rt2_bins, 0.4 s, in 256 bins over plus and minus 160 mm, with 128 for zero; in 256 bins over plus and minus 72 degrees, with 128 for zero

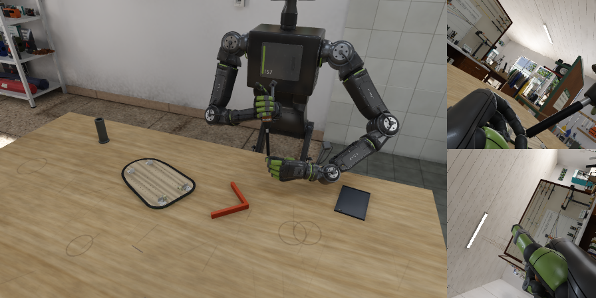R 404 60 325, 61 63 48, 62 -76 20, 0, tips 65 95 80, 22 32 66, 6 29 60, -11 26 58, -29 44 73. L 435 54 114, -24 -97 -4, -91 24 -34, 0, tips 18 -40 105, 19 -54 107, 7 -43 67, -10 -42 60, -22 -40 54. Base. Camera 1330 255 728, -78 -32 -54, -38 93 0

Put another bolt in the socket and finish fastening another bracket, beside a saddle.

0 128 128 128 128 128 128 255 128 128 128 128 128 128 128 128 128 128 128 128 128 128 128 129 129 125 128 128 128 255 128 128 128 128 128 128 128 128 128 128 128 128 128 128 128 128 128 128
